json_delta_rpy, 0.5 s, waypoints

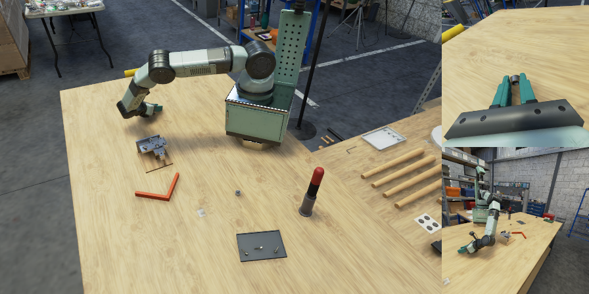R -48 -542 19, -87 17 -47, 19 98 0, 21. Camera 1030 166 841, -71 -24 -66, -32 95 1

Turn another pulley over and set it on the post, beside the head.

{"arm": {"position": {"x": 20.2, "y": 2.0, "z": 49.5}, "grip": 0.00}}
